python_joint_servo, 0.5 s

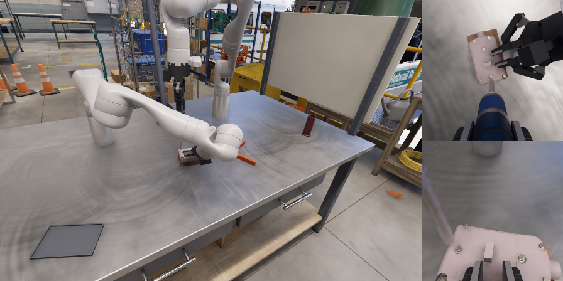R joints 4 85 -66 52 26 102 122, 419 -35 61, -79 10 -61, 13 99 1, 19. L joints 27 37 -48 76 27 79 46, 369 -75 261, 1 0 -100, 87 -50 1, 33. Camera 1053 -381 554, -71 47 -52, 52 85 6
right.servo_j([0.070, 1.484, -1.144, 0.913, 0.451, 1.789, 2.127])
right.gripper.move(0.019)
left.servo_j([0.470, 0.639, -0.829, 1.318, 0.472, 1.375, 0.809])
left.gripper.move(0.033)

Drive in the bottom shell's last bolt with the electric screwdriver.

right.servo_j([0.068, 1.492, -1.137, 0.924, 0.461, 1.772, 2.127])
left.servo_j([0.444, 0.597, -0.867, 1.413, 0.460, 1.337, 0.765])
left.gripper.move(0.020)
